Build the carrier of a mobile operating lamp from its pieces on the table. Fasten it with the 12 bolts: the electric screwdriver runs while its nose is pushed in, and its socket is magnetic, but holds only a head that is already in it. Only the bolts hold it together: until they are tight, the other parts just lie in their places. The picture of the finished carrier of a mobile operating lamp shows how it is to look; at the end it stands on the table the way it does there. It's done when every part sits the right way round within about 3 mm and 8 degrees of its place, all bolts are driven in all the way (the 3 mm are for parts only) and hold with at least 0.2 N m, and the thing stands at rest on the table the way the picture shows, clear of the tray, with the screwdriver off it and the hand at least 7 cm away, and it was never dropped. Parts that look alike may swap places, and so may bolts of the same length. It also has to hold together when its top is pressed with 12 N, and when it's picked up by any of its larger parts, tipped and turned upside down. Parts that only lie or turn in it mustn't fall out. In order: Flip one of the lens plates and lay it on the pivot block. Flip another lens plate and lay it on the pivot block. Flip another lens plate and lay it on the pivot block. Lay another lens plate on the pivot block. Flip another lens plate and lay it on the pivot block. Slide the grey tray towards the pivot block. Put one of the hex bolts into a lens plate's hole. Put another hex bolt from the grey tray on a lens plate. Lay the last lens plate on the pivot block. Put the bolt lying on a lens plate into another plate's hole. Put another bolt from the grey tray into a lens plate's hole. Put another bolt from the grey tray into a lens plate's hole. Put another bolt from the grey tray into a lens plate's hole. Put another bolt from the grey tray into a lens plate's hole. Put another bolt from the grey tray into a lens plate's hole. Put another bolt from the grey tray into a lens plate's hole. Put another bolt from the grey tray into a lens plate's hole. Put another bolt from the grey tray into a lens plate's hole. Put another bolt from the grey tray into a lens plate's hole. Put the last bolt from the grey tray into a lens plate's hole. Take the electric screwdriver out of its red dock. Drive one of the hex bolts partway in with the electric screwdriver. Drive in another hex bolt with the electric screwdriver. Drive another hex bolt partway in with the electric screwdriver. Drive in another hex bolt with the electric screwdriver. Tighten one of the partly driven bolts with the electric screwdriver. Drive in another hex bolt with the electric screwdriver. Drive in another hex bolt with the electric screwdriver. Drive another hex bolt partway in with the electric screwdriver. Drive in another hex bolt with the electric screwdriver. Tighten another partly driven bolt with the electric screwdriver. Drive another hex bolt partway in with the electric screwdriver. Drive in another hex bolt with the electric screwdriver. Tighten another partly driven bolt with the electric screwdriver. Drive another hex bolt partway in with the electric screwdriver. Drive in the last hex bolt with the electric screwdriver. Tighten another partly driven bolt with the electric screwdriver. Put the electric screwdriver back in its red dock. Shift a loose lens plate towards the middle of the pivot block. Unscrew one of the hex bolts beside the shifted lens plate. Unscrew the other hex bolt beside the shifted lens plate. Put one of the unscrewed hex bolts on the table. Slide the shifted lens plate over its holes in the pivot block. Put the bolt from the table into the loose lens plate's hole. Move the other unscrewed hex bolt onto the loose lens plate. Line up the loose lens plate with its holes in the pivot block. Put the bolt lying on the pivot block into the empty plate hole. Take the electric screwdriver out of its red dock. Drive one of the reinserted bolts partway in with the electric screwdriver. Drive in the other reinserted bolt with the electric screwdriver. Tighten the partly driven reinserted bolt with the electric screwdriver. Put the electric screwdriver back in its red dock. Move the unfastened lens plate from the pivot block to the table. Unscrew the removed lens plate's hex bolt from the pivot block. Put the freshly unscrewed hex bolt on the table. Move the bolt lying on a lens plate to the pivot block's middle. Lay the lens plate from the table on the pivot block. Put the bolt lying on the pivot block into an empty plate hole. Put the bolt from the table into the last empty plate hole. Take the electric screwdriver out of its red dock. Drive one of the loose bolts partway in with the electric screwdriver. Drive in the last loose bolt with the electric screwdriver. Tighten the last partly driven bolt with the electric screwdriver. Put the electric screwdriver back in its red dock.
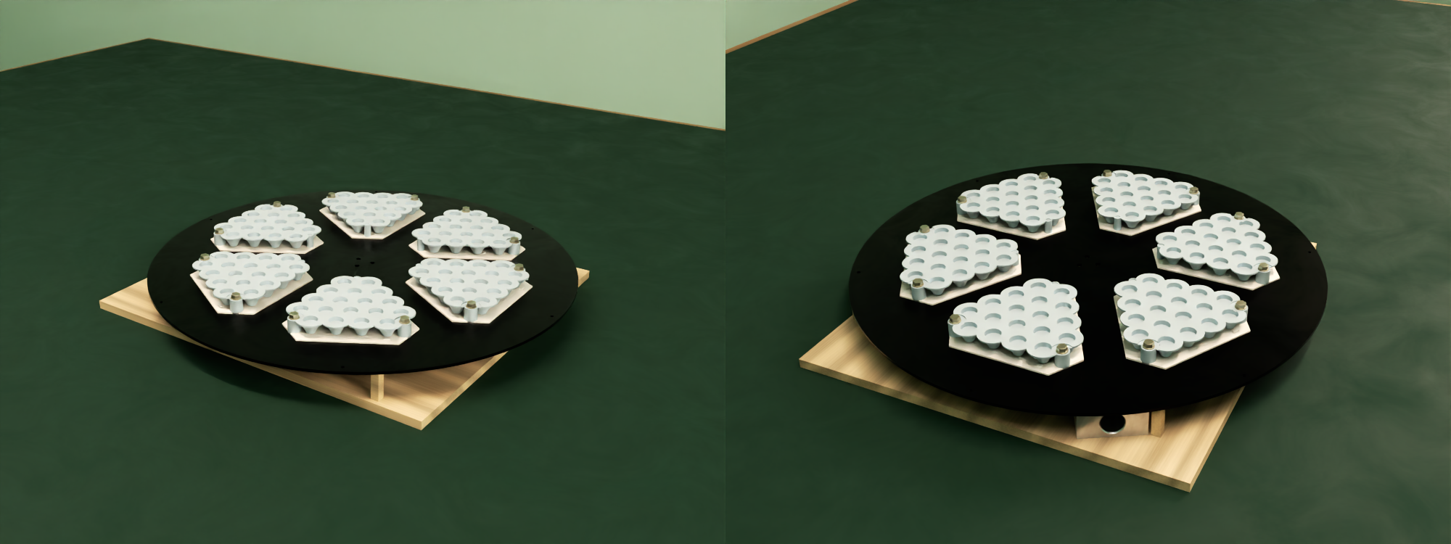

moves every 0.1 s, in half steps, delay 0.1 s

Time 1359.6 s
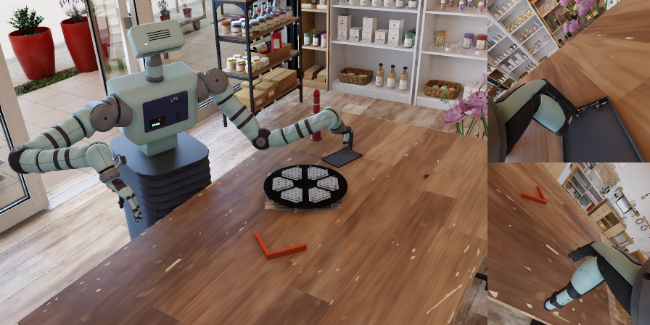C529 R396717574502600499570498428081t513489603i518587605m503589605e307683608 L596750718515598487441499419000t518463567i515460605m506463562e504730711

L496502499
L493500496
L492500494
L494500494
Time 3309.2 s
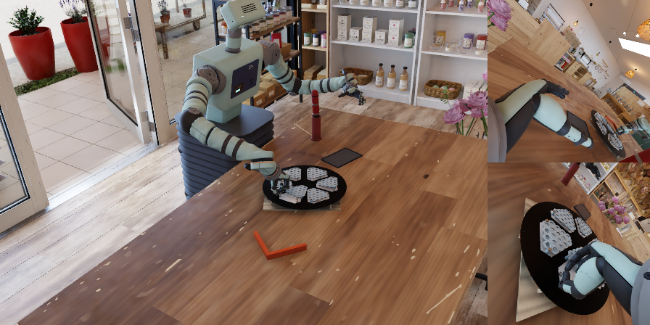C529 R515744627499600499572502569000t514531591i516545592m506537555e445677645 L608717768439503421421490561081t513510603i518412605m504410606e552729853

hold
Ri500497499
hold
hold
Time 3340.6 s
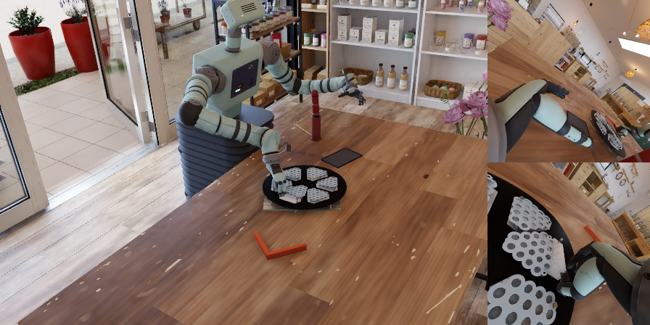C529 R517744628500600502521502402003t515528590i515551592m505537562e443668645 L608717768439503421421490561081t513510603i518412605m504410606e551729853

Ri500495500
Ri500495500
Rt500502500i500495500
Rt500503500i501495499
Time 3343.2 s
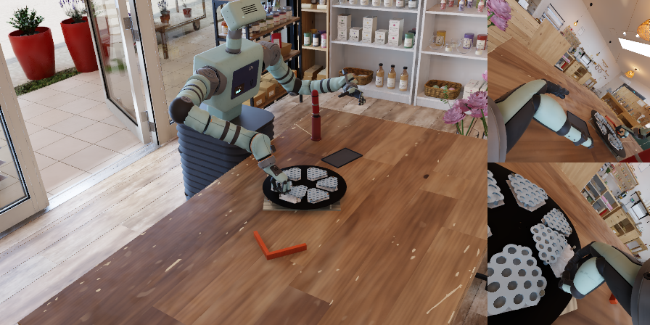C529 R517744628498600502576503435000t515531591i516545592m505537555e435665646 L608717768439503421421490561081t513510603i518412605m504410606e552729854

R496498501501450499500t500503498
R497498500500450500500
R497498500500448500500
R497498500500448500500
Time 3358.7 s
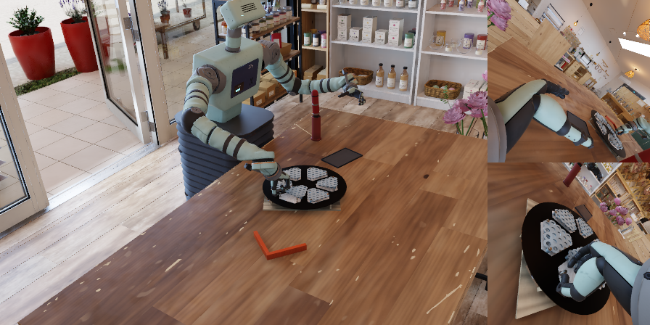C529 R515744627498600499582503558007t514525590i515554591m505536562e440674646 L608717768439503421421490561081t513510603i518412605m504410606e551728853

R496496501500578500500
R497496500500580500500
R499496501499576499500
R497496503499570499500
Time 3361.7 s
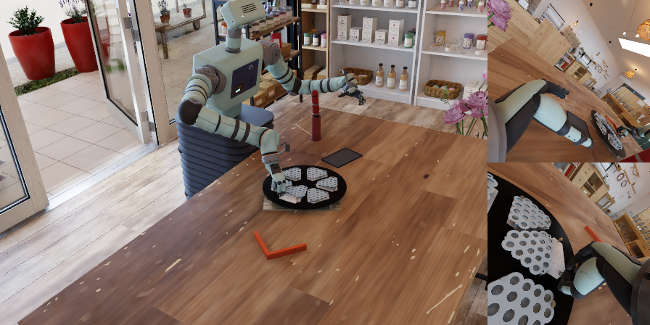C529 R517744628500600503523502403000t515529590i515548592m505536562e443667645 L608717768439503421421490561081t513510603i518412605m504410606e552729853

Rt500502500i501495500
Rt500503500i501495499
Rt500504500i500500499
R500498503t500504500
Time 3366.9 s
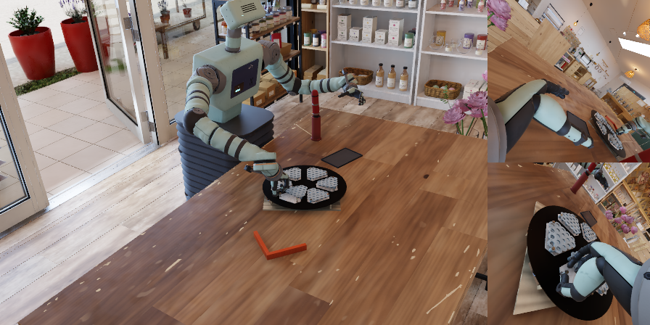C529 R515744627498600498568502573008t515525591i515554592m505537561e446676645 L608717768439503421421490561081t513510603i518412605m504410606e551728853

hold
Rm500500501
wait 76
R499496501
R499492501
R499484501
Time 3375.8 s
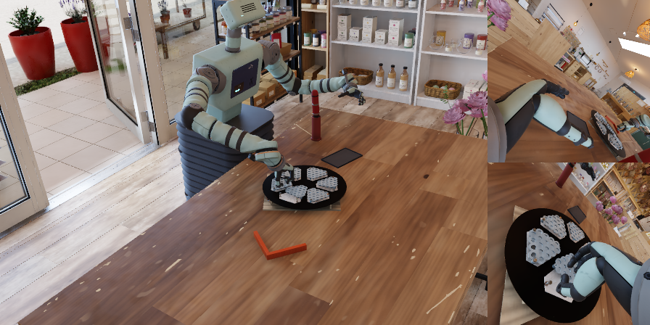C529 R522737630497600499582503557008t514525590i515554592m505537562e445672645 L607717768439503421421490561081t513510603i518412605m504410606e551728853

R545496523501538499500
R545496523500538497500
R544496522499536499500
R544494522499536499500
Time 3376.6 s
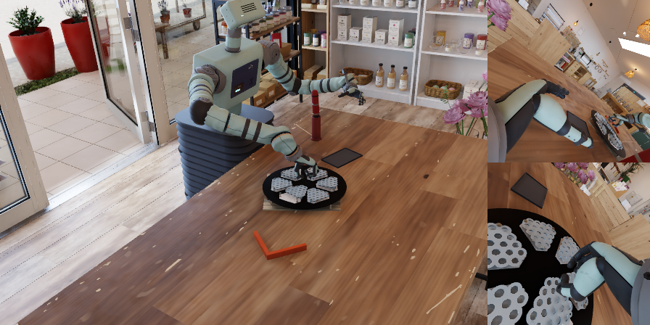C529 R543737640498600500600502503008t514525590i515554592m505537562e455666645 L608717768439503421421490561081t513510603i518412605m504410606e551728853

R544496519500536500500
R544498522500538500500
R544498522499538499500
R544496522499538499500
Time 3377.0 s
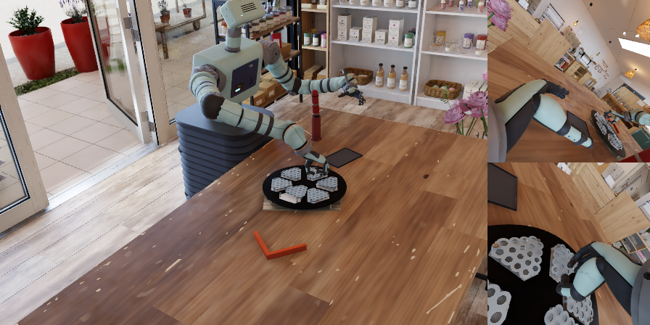C529 R554737645498600501597502475008t514525590i515554592m505537562e465663647 L608717768439503421421490561081t513510603i518412605m504410606e551728853

R541496522500538500500
R538496519500538500500
R537496515499536499500
R532498513499532499500
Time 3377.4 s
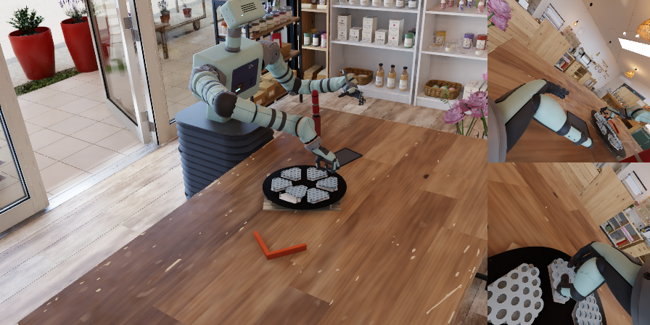C529 R563737649498600502586503449008t514525590i515554592m505537562e476664650 L608717768439503421421490561081t513510603i518412605m504410606e551728853

R523500512500522500500
R511498509500514500500
hold
R497498500
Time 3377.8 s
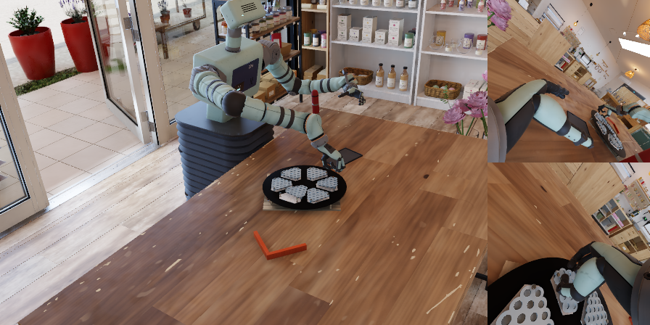C529 R567737651498600502579503439008t514525590i515554592m505537562e481665652 L608717768439503421421490561081t513510603i518412605m504410606e551728853

hold
hold
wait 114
R499496501e496524496
Re487550493
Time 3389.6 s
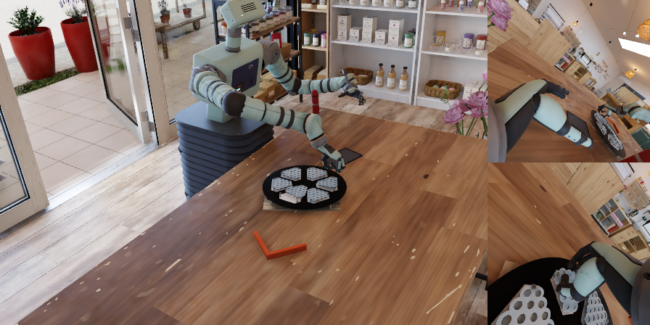C529 R567738651498600502579503439008t514525590i515554592m505537562e480667652 L608717768439503421421490561081t513510603i518412605m504410606e551729853

Re484564496
Re484566501
Re489570506
Re490570510
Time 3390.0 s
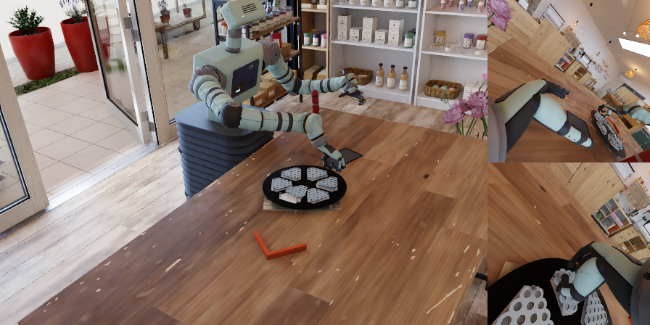C529 R567737650498600502579503439008t514525590i515554592m505537562e476681651 L608717768439503421421490561081t513510603i518412605m504410606e551729854

Re493572515
Re498572521
Re500562523
hold
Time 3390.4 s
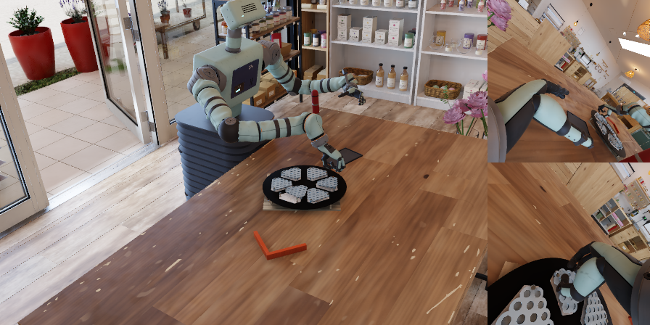C529 R567737650498600502579503439008t514525590i515554592m505537562e475696655 L608717768439503421421490561081t513510603i518412605m504410606e551729854

hold
R499498501
hold
hold
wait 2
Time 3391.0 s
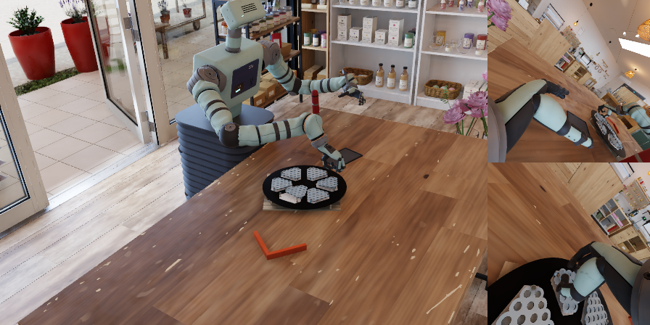C529 R567738651498600502579502439008t514525590i515554592m505537562e475697655 L608717768439503421421490561081t513510603i518412605m504410606e551729853

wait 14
R497498500500506500500
R497498500500512500500
R499502499499520499500
R499504499499528499500
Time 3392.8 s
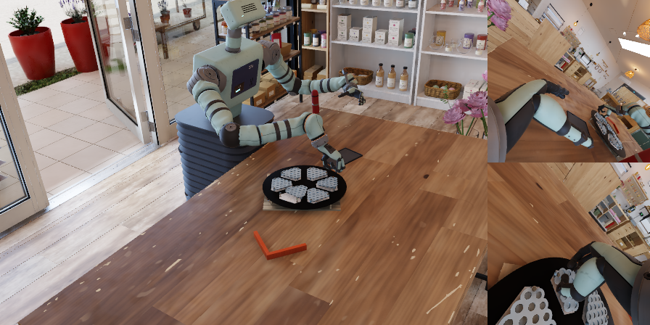C529 R567738650499600502573502432008t514525590i515554592m505537562e476697656 L608717768439503421421490561081t513510603i518412605m504410606e551729853

R497506500500532500500
R496506501500536500500
R496506501500536500500
R496506501500534500500
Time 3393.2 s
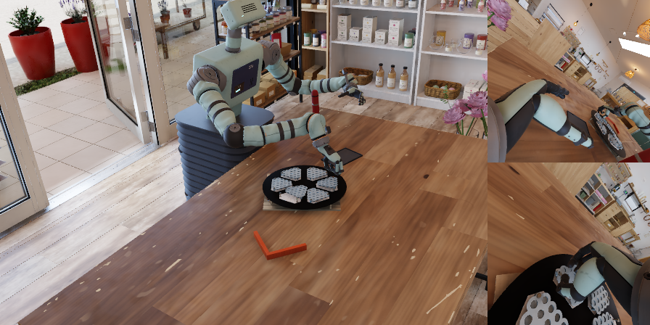C529 R567740650499600502552502415008t514525590i515554592m505537562e480699659 L608717768439503421421490561081t513510603i518412605m504410606e551729853

R497506500500534500500
R499506499500532500500
R499504501500522500500
R496500501499514501500
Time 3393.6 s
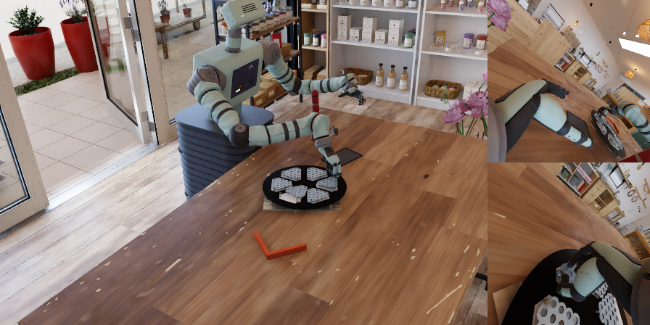C529 R568742650500600503532503405008t514525590i515554592m505537562e484700662 L608717768439503421421490561081t513510603i518412605m504410606e551729853

hold
R497498500499502499500
hold
hold
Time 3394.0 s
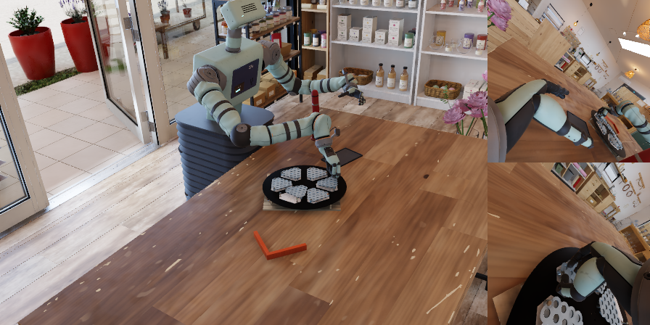C529 R568742650500600502529502404008t514525590i515554592m505537562e485701662 L608717768439503421421490561081t513510603i518412605m504410606e551729853

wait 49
R497498500500502500500
R497500500500504500500
R499500501500506500500
R499502501500508500500
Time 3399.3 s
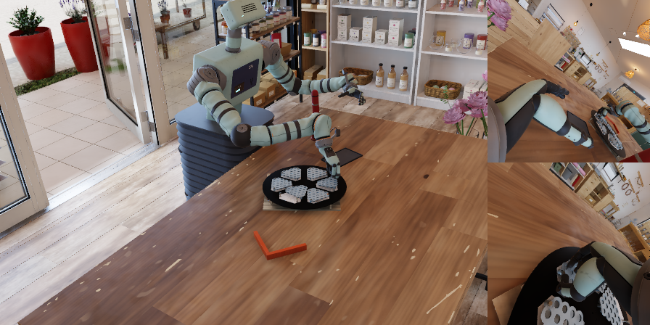C529 R568743650500600502526502403008t514525590i515554592m505537562e486701663 L608717768439503421421490561081t513510603i518412605m504410606e551729853

R500502503500508500500
R499502501500506500500
R497500500500504500500
hold
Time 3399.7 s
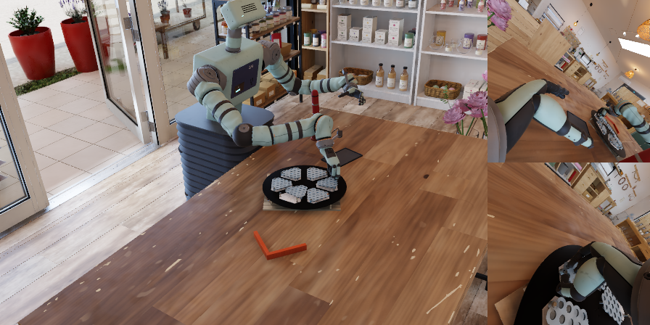C529 R568744650500600502521502402008t514525590i515554591m505537562e487702664 L608717768439503421421490561081t513510603i518412605m504410606e551729853

hold
hold
hold
Ri500499500
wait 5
Ri500499500
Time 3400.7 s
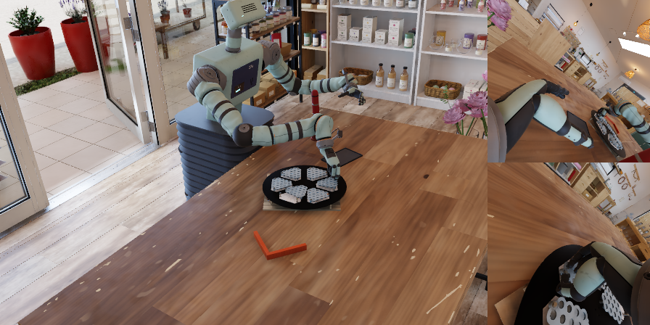C529 R568744650500600502521502402007t514525590i515553591m505537562e487702664 L608717768439503421421490561081t513510603i518412605m504410606e551729853

Rt500504500i500495500
hold
Rt500504500i500495500
Ri501495500
Rt500502500i501495500
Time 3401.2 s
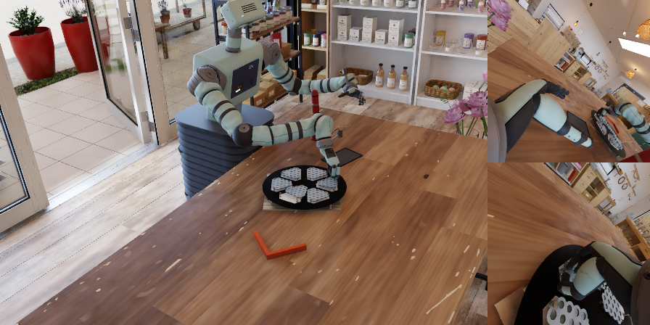C529 R568744650500600502521502402001t515529590i515548592m505537562e487702664 L608717768439503421421490561081t513510603i518412605m504410606e551729853

Rt500502500i501495500
Rt500503500i500500499
Rt500504500
Rt500504500
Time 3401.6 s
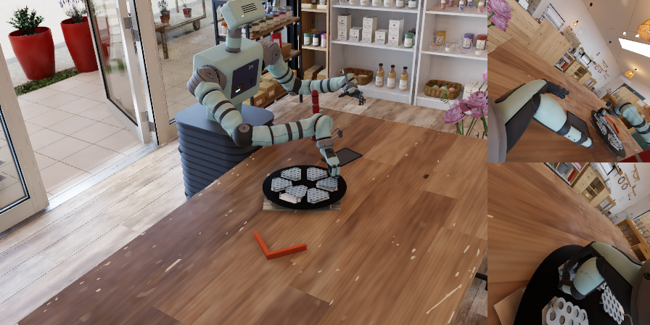C529 R568744650500600502521502402000t515531590i516546592m505537562e487702664 L608717768439503421421490561081t513510603i518412605m504410606e551729853

Rt500504500
Rt500499500
Rt500502498i500497498m500500499
Ri501496499m500500497
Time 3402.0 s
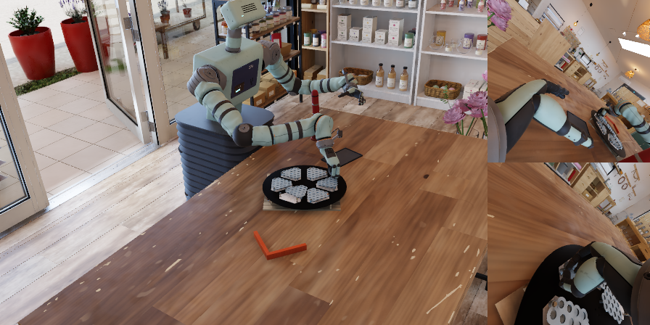C529 R568744650500600502521502402000t514533591i516547591m505537562e487702664 L608717768439503421421490561081t513510603i518412605m504410606e551729853

hold
Rm500500497
R497498500t501502499m500500497
R497496500
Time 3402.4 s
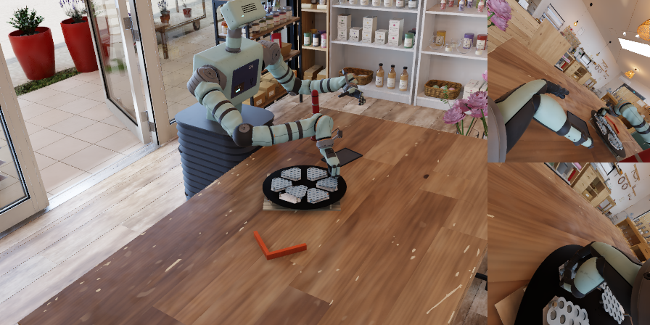C529 R568744650500600502521502402000t515534589i517544591m505537559e487702664 L608717768439503421421490561081t513510603i518412605m504410606e551729853

Rm500500497
hold
Ri500498499m500500498
hold
hold
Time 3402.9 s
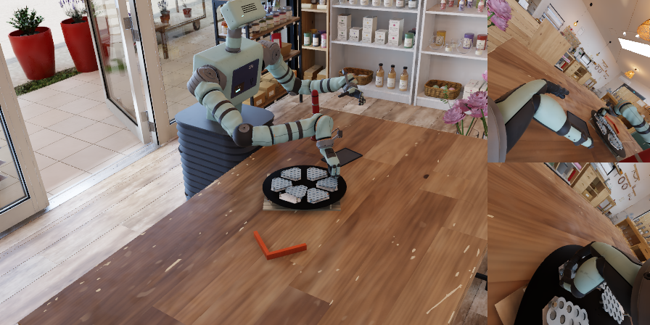C529 R568744650500600502521502402000t515535589i516544591m506537555e487702664 L608717768439503421421490561081t513510603i518412605m504410606e551729853

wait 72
Rt500501500i500499500
Rt500497500i499503500m500500503
Rt500492502i499508501m500500505
Rt500491502i499509501m500499506
Rt500493501m500500504
Rm500500503
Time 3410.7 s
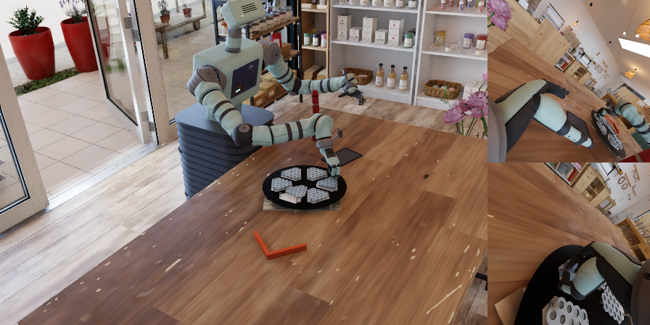C529 R568744650500600502521502402004t515527591i515552592m506536560e487702664 L608717768439503421421490561081t513510603i518412605m504410606e551729853

hold
hold
hold
hold
Ri499501500
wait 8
Ri500500499
hold
hold
hold
Ri500500501
hold
hold
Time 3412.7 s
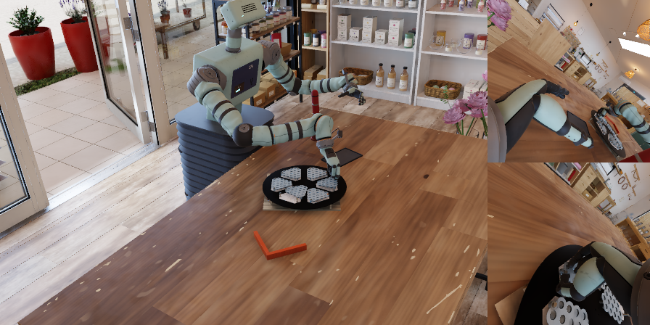C529 R568744650500600502521502402008t515525591i515554591m506536562e487702664 L608717768439503421421490561081t513510603i518412605m504410606e551729853

hold
hold
hold
hold
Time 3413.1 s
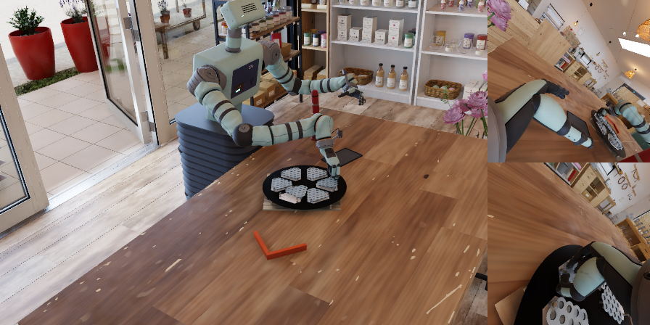C529 R568744650500600502521502402008t515525591i515554592m506536562e487702664 L608717768439503421421490561081t513510603i518412605m504410606e551729853

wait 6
Ri500500499
hold
hold
hold
R497498500i500500501
hold
R494498500
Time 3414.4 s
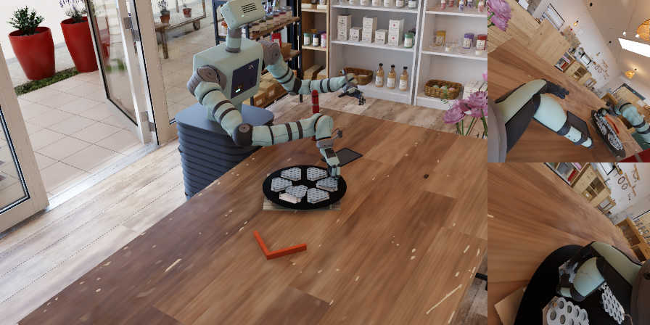C529 R568744650500600502521502402008t515525591i515554591m506536562e487702664 L608717768439503421421490561081t513510603i518412605m504410606e551729853

R496500499
R496502499
R496502499
hold
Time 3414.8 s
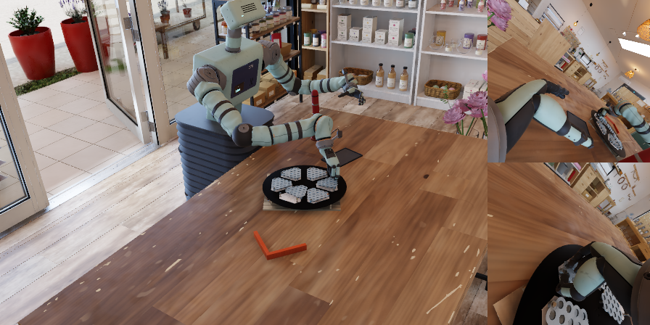C529 R568744650500600502521502402007t515525591i515553591m506536562e486702664 L608717768439503421421490561081t513510603i518412605m504410606e551729853

hold
R497502500i499502501
hold
hold
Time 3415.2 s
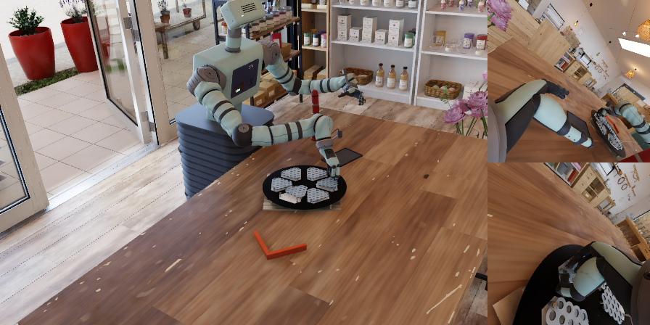C529 R568744650500600502521502402007t515525591i515553591m506536562e487702664 L608717768439503421421490561081t513510603i518412605m504410606e551729853

hold
Ri499502502
hold
Ri499503502
hold
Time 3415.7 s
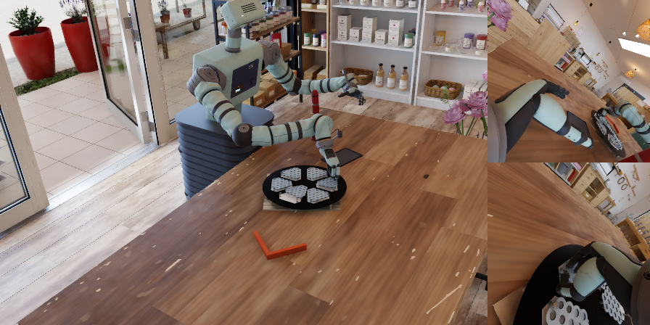C529 R568744650500600502521502402007t515525591i515553591m506536562e487702664 L608717768439503421421490561081t513510603i518412605m504410606e551729853

Ri499503502
hold
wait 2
Ri499503502
hold
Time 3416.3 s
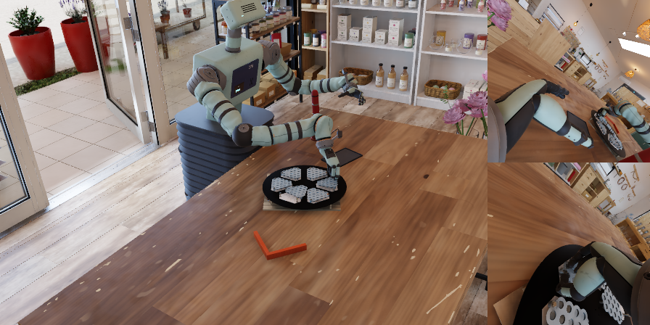C529 R568744650500600502521502402007t515525591i515553591m506536562e487702664 L608717768439503421421490561081t513510603i518412605m504410606e551729853

hold
Ri499504503
hold
hold
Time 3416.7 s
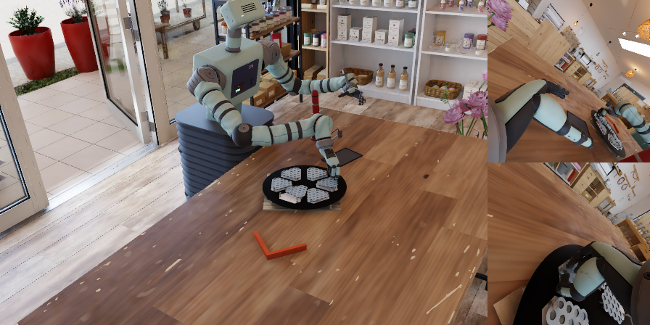C529 R568744650500600502521502402007t515525591i515553592m506536562e487702664 L608717768439503421421490561081t513510603i518412605m504410606e551729853

R497504497i499504502
hold
hold
hold
